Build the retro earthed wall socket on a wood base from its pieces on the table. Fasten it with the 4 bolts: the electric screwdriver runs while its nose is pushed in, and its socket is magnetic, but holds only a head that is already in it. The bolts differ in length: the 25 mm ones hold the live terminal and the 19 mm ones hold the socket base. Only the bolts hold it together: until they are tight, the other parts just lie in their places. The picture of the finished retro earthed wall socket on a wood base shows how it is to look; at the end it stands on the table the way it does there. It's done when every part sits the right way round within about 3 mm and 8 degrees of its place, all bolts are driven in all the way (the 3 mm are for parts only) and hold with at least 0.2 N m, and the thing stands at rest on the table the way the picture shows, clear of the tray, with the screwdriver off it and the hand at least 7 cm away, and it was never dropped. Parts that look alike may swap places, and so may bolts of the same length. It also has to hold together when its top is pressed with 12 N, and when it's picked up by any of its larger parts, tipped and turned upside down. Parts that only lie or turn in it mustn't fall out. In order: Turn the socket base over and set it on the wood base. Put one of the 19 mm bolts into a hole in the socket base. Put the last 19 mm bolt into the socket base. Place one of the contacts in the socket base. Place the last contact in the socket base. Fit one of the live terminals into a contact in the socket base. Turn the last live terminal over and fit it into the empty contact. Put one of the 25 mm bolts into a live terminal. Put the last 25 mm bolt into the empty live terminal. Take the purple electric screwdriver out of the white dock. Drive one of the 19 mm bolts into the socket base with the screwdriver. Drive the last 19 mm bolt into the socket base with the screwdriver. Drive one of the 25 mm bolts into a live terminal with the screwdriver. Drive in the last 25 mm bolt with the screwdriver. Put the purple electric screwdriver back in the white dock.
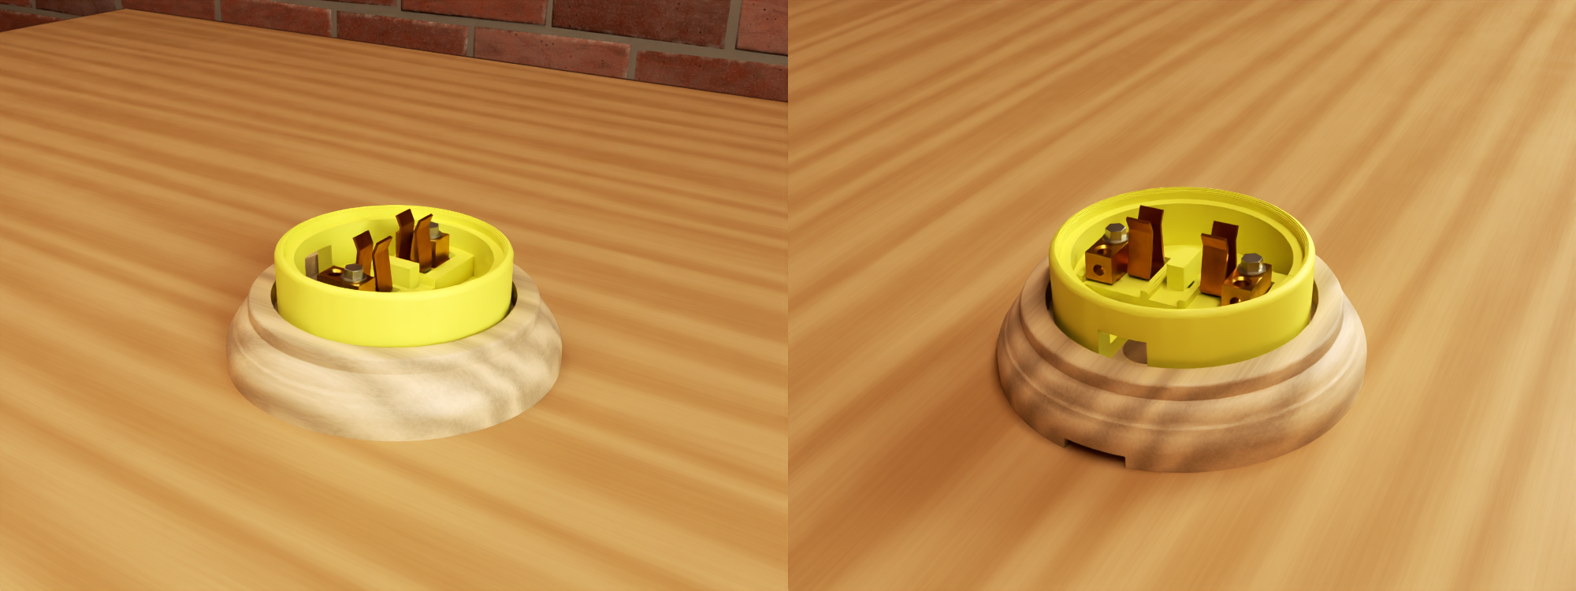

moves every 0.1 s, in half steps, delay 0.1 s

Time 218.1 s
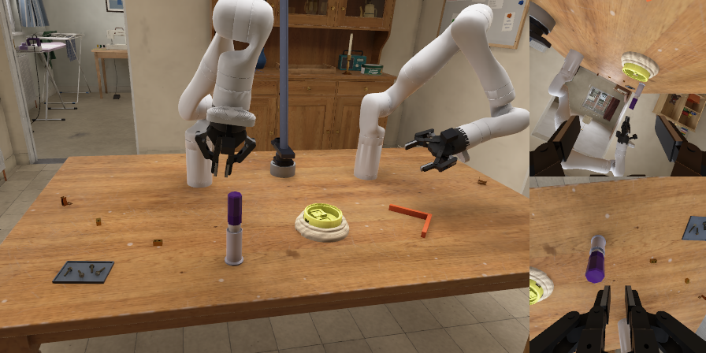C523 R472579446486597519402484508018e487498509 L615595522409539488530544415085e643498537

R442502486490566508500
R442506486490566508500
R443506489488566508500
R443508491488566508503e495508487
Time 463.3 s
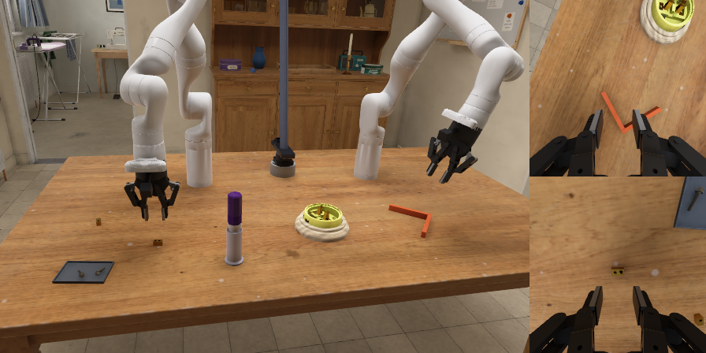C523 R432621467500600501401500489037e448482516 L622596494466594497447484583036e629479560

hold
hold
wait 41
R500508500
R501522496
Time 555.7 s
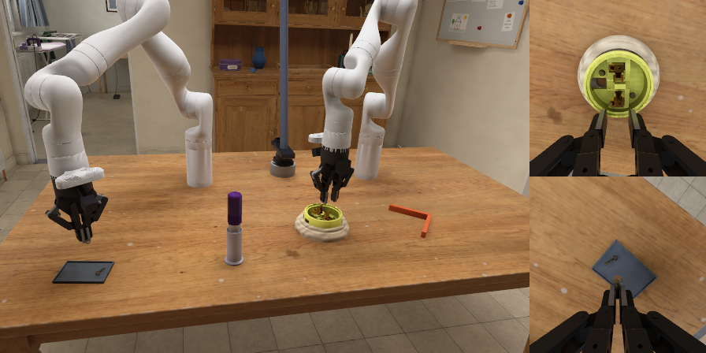C523 R403613436506600499431504428004e425496500 L549616492500600501591500542027e588489540

R564418517500472482500e505466536
R572424518500468482500
R575430521500466480500
R582430520500464478500
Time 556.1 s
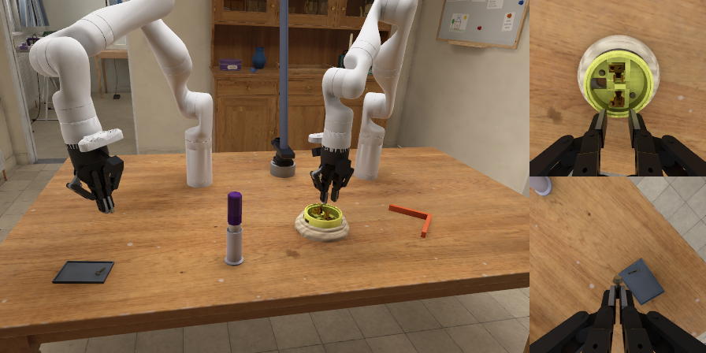C523 R417596440519598501450510414004e426489508 L549616492500600501591500542027e588489540

R581436522500464478500
R589440524498462477500
R589446526498462477500
R589450524499460475500
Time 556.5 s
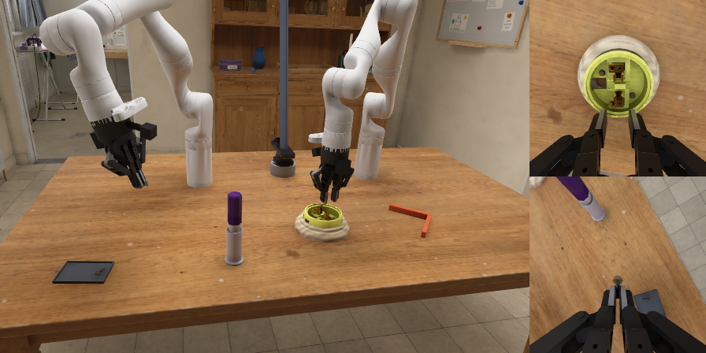C523 R435583445533594506476515404004e426486512 L549616492500600501591500542027e588489540

R595458523499458473500
R597468525501456474500 L498496500498502500500
R599472526501456474500 L493486496494508499500
R600476528499456473500 L483470495490518498503
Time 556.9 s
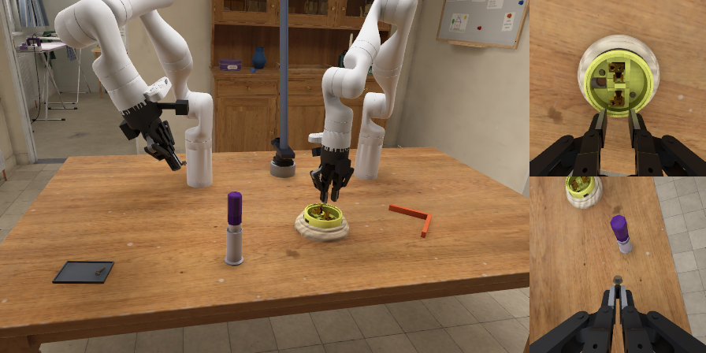C523 R455575450545587518510515402004e426487511 L548615491500600499592500540027e588488541

R604482531497454473500 L469452494484530497503
R606490531499454473500 L456436493476540495503
R604498533499454473500 L451424490473546495496
R600508530499454473500 L449418488471550494493
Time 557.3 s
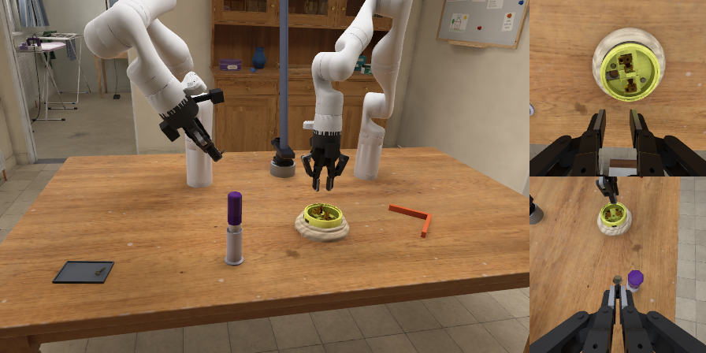C523 R477573456552578533545508411004e429491505 L540602490501599484599501514030e587483550

R598518528499456473500 L450414486469552494500
R596528527499458473500e531544447 L445412491469552494492
R590542528499460475500 L445412489469552494500
R582554527498462477500 L446418485469552494500
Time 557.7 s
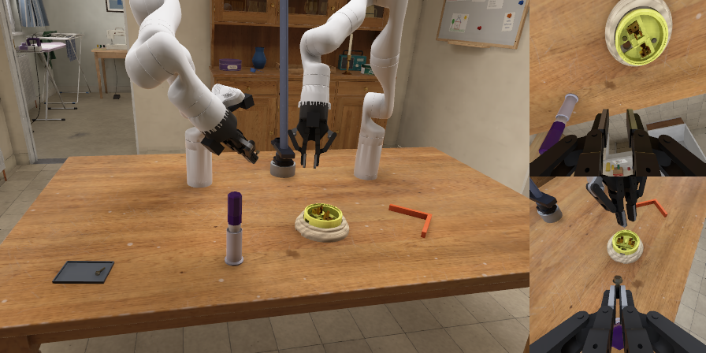C523 R497579462553569550571496429004e435500494 L529584487495593463597496476022e589477561

R566562519498468481500 L444436476471550494500
R553562513499476485500 L443464468472546496500e496496511
R537548507500484490500 L457504459482530498503
R524532505499490494500 L473534460492514498500
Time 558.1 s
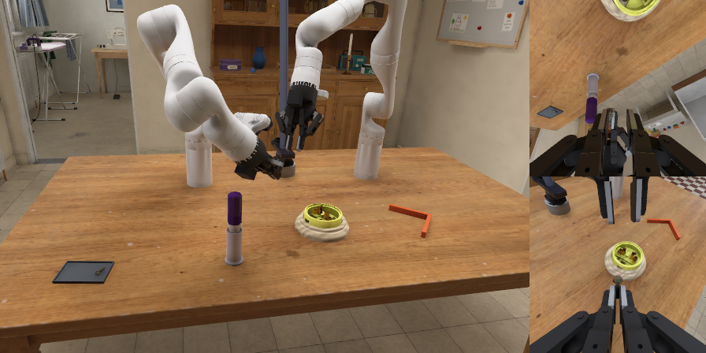C523 R509591466550563560583487445004e441511485 L517577479484585450584486448025e588476563

R510514502 L488544469
L491530482498500502496
L495516493
L500508498
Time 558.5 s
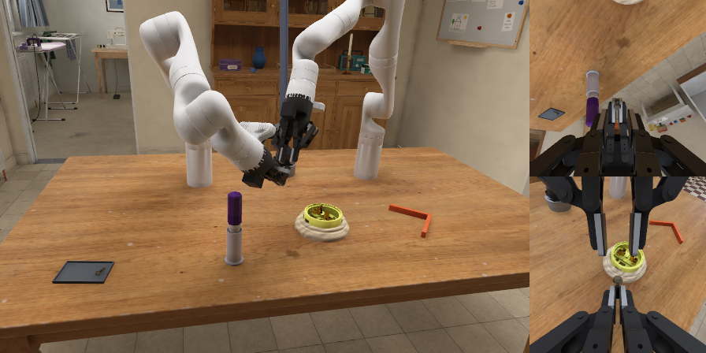C523 R510593466549563560583486446004e441512484 L516582476483585449584485448021e585478558

hold
hold
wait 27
L498502498
L496510491
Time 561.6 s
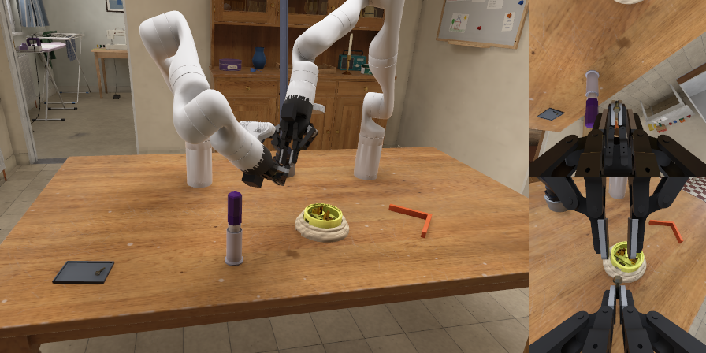C523 R510593466550563560583486446004e441512484 L516582475483584449584485448020e585478558

L493520486
L493522486498500502500
L494516489498500502500
L498512491
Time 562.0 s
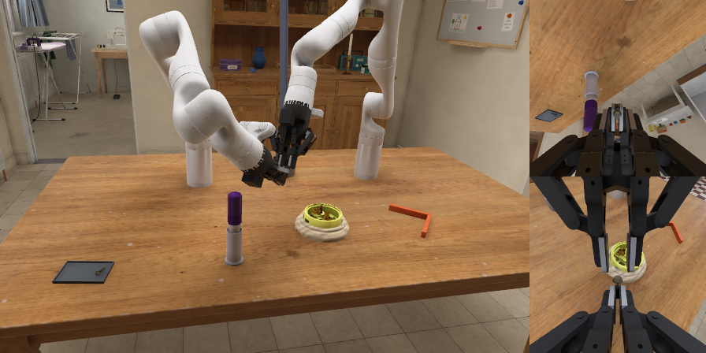C523 R510593466550563560583486446004e441512484 L515586473483584448584485448020e583480556

L499510496
L498504498
hold
hold
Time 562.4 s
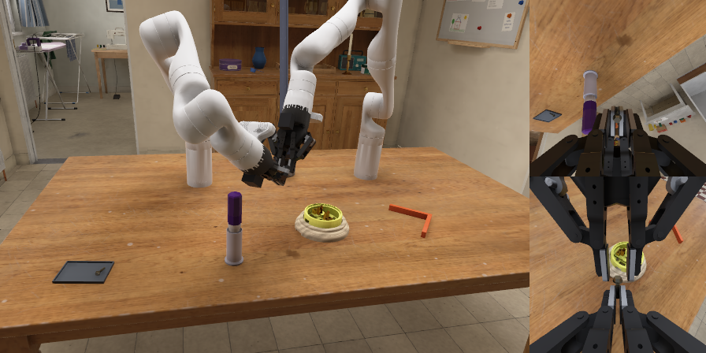C523 R510593466550563560583486446004e441512484 L514588472483584448584485448020e582481555

L500500500
L500502498
hold
hold
hold
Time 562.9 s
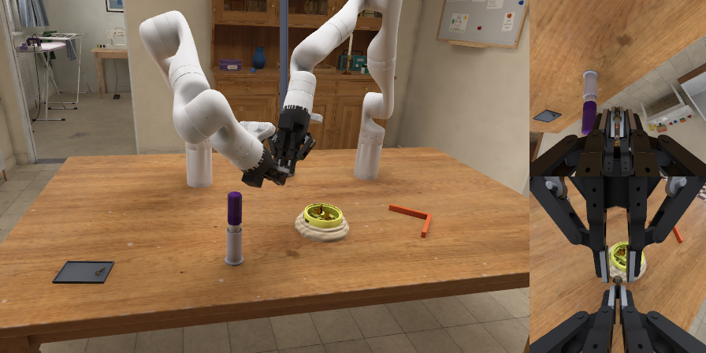C523 R510593466550563560583486446004e441512484 L514588472483584448584485448020e582481554

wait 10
L500500500500500500480
hold
hold
hold
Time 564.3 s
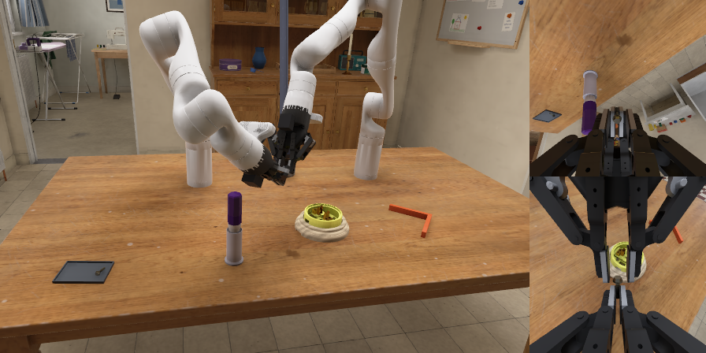C523 R510593466550563560583486446004e441512484 L514588472483584448584485448009e582481555

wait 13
R500500500
hold
hold
hold
hold
hold
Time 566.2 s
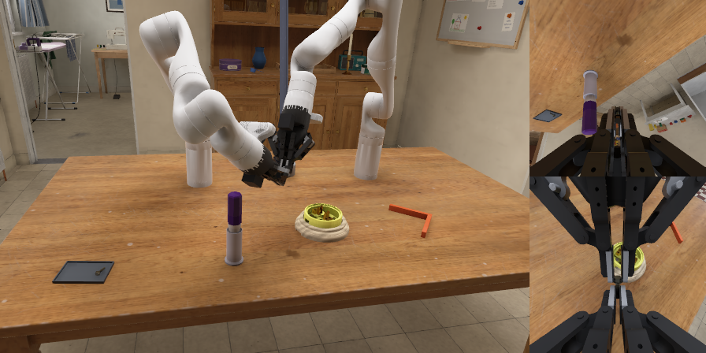C523 R510593466550563560583486446004e441512484 L514588472483584448584485448008e582481554

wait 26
R500500500500500500509
hold
hold
hold
hold
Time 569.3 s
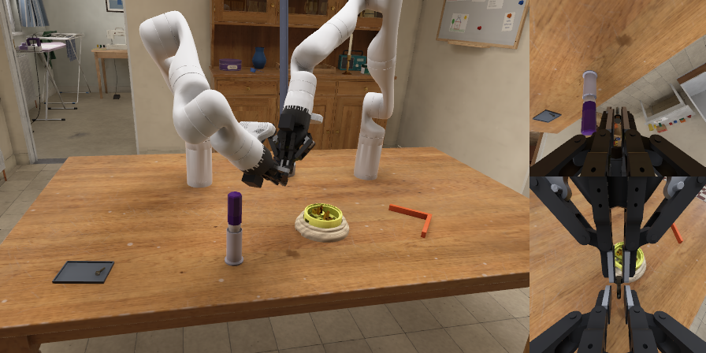C523 R510593466550563560583486446015e441512484 L515588472483584448584485448008e582481554

R493492493
R485482485
R475470473500502500500 L507506507504492501500
R469464463502508502500 L519512518510482502500
R454464456506524509500 L532522535518468504500
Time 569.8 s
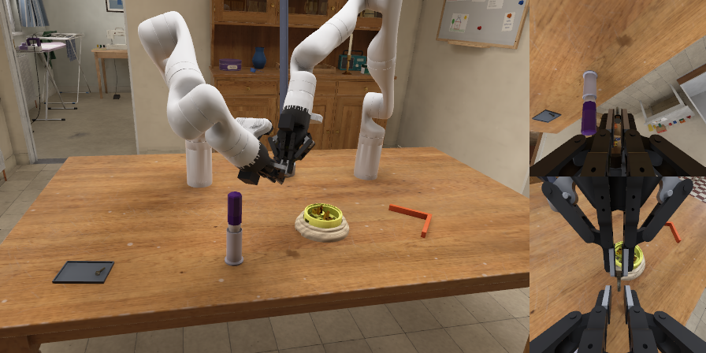C523 R507588462550563559582486445015e439512484 L515589473484585449586487451008e582481555

R441472458513544519503 L545530550525456505500
R431480458516556524503 L555540562533446507500
R431486460516562524497 L564546568537440507500
R426492463515562525500 L567548571539438508500
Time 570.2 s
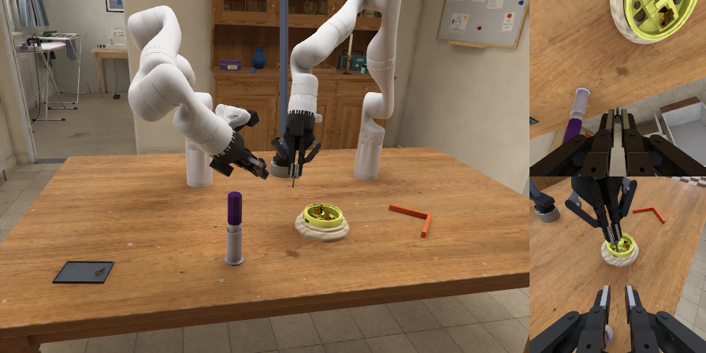C523 R494583453558566547561503421018e431506489 L525596484495593463598498481008e582481555

R423498466513562525495 L566548570540436506500
R422504472513562525500 L562548567540438506500
R417510475515562525500e492454549 L559548563537442507500
R419512478515562525500 L545556548527456505500
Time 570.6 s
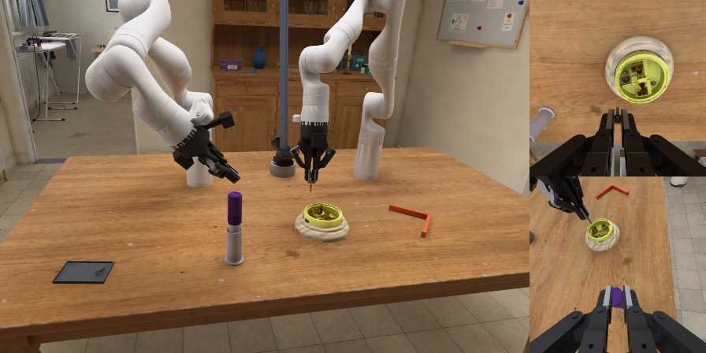C523 R478583446563573527518520404013e426496499 L538605499501599489597502526008e586482551

R420518482515562527500 L527564530518474504500e498518471
R418520484515562527503 L513560517510488502500
R416522483515562527500 L505540505
R413526487513562527500 L502520500
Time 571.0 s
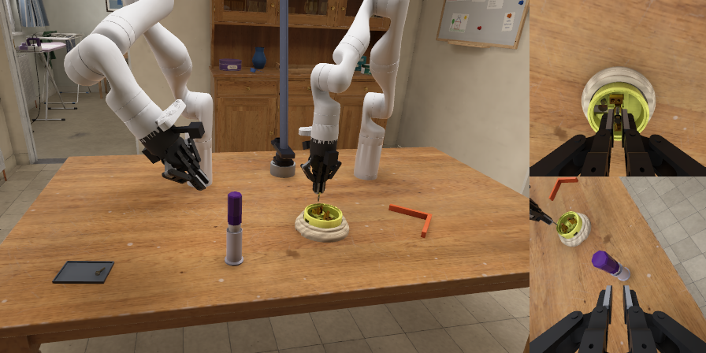C523 R461587442556583509469530410014e427489507 L543617505500600500591500542008e585485546

R416526491513560527494
R415532495515560527500
R417534496515562527500 L500502500
R419538496513560525500
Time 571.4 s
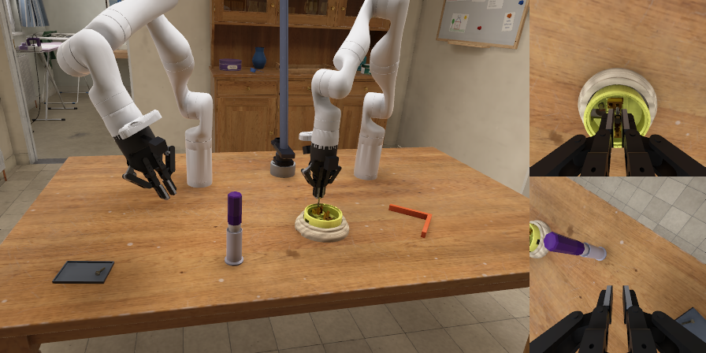C523 R443593441540592497428529437011e431486511 L543619505500600500591500542008e585486546

R422538493513556525500 L500502500
R422546493515556525500
R422554491513556525500
R420562490513554525500
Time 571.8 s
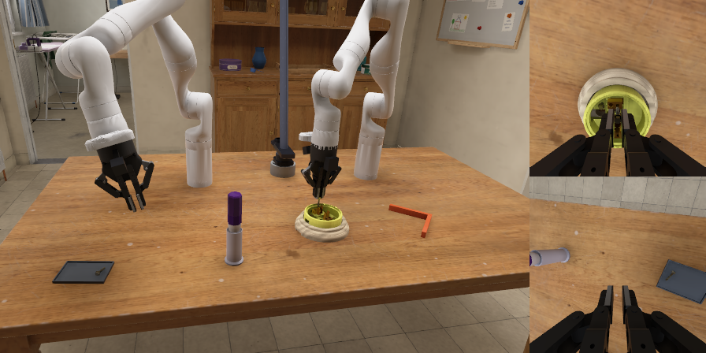C523 R426601439521598494405519476011e435488508 L543619505500600500591500542008e585486545

R419566488513554525500
R425572489514550523500
R442576493511538518500
R466572495506524511500
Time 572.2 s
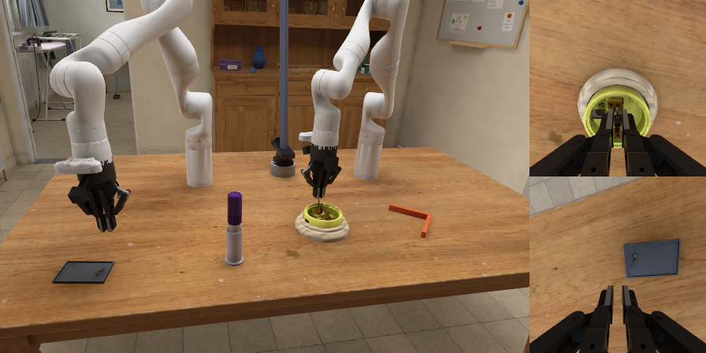C523 R409615437504600499401504515011e439497496 L543619505500600500591500542008e585486545

R486556497503510507500
R496534501e509518484
R502514500
R500504500
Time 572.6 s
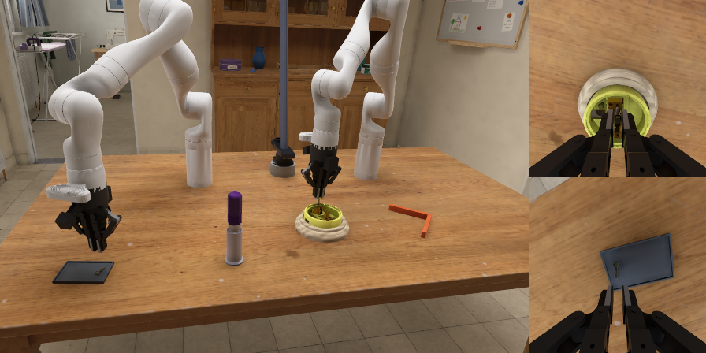C523 R406625437500600501402500522011e440502492 L543619505500600500591500542008e585486545

hold
hold
hold
hold
hold
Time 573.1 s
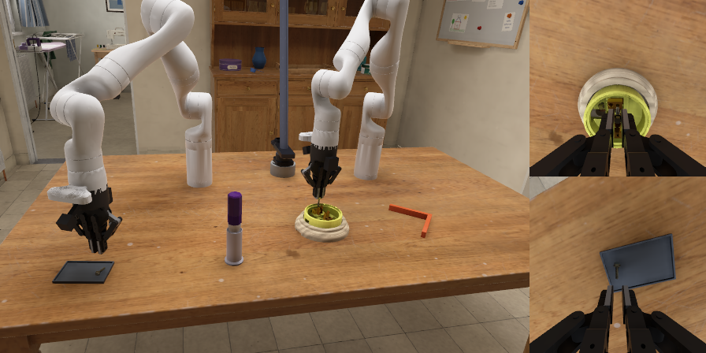C523 R406626437500600501402500522011e440502492 L543619505500600500591500542008e585486545

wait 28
L500504500
L502510498
L502512498
L502508498
L500504500
